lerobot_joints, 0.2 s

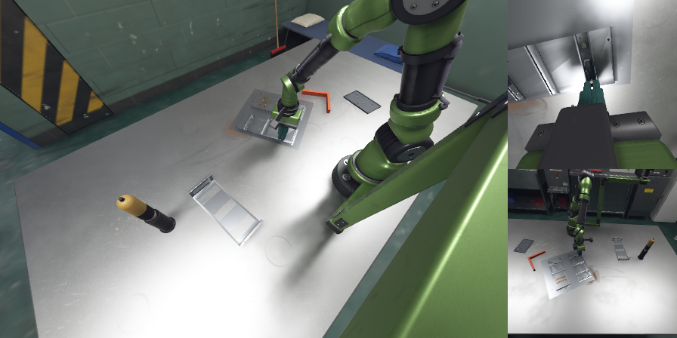R joints -52 25 -44 130 19 41 39, 304 64 31, 0 -1 -100, -90 -44 0, 5. Camera 31 455 531, 39 -35 -85, -66 -75 0
{"j1.pos": -52.1, "j2.pos": 25.3, "j3.pos": -44.4, "j4.pos": 129.9, "j5.pos": 19.0, "j6.pos": 40.9, "j7.pos": 38.9, "grip.pos": 5}

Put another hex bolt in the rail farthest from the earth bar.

{"j1.pos": -51.9, "j2.pos": 25.4, "j3.pos": -44.2, "j4.pos": 129.9, "j5.pos": 19.2, "j6.pos": 40.7, "j7.pos": 38.8, "grip.pos": 0}
